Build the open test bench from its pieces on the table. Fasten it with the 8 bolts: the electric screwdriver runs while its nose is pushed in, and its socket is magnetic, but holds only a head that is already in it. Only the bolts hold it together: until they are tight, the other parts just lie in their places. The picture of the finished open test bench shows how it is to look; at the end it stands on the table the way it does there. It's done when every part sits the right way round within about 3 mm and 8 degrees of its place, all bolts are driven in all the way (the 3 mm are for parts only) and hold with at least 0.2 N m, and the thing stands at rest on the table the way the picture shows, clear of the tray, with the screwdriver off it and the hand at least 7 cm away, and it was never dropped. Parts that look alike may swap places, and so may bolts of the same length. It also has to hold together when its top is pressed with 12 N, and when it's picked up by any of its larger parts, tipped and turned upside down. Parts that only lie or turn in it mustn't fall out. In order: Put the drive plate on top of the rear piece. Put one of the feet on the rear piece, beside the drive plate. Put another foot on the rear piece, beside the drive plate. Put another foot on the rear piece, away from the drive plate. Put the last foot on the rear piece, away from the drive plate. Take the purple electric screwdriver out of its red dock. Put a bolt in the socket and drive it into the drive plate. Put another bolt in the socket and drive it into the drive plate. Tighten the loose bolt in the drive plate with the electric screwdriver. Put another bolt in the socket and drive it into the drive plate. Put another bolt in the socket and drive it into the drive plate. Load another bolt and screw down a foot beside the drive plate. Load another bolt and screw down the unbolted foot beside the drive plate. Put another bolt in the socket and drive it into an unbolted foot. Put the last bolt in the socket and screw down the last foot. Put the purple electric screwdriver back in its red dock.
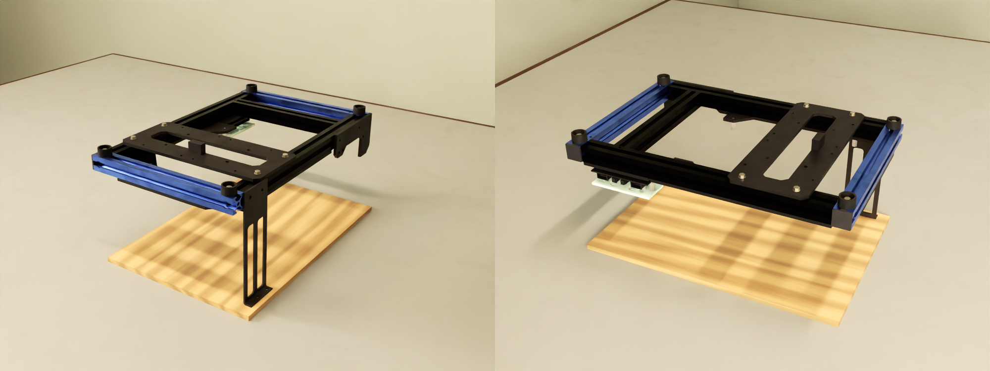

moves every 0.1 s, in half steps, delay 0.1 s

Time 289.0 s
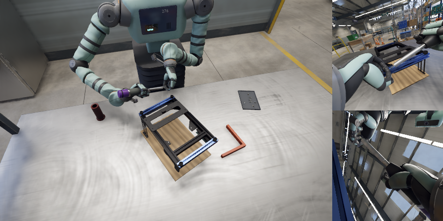C551 R474630375569497428535414537000t531555586i516528562m504527562e381631439 L496647401463581454444519580000t515465589i516456591m506463556e543657483

R504476509
Rm501513485
hold
hold
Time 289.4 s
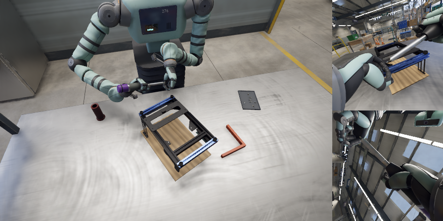C551 R475626376569497428535414537000t531555586i516528562m504527562e379630440 L496647401463581454444519580000t515465589i516456591m506463556e543657483

hold
Re507514511
hold
hold
